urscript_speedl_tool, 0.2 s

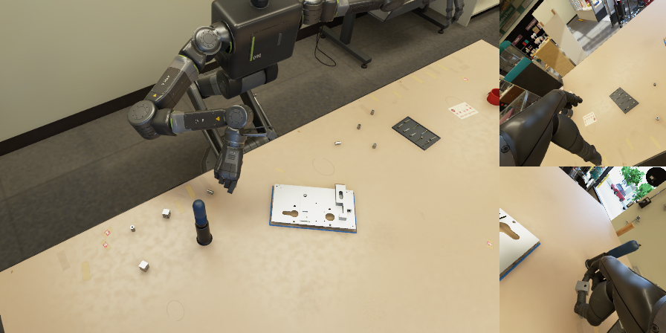R -60 978 739, -15 99 1, -14 -1 -99, 6, tips 16 32 107, 18 60 108, 6 45 63, -11 43 56, -22 42 51. L 622 690 1244, 0 100 0, -54 0 84, 96, tips 15 12 123, 21 -106 124, 4 -106 125, -13 -107 122, -28 -104 102. Base. Camera 1057, 0 77 64, 100 0 0

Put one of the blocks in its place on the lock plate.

speedl(in_tool([0.157, -0.061, -0.020, -0.04, 0.70, -0.03]), a=5) # right
rq_move(255) # right
set_thumb([0.000, 0.000, 0.000]) # right
set_index([0.000, 0.000, 0.000]) # right
set_middle([0.000, 0.000, 0.000]) # right
set_ring([0.000, 0.000, 0.000]) # right
set_little([0.000, 0.000, 0.000]) # right
speedl(in_tool([0.000, 0.000, 0.000, 0.00, 0.00, 0.00]), a=5) # left
rq_move(0) # left
set_thumb([0.000, 0.000, 0.000]) # left
set_index([0.000, 0.000, 0.000]) # left
set_middle([0.000, 0.000, 0.000]) # left
set_ring([0.000, 0.000, 0.000]) # left
set_little([0.000, 0.000, 0.000]) # left
set_base([0.000, 0.000, 0.00])
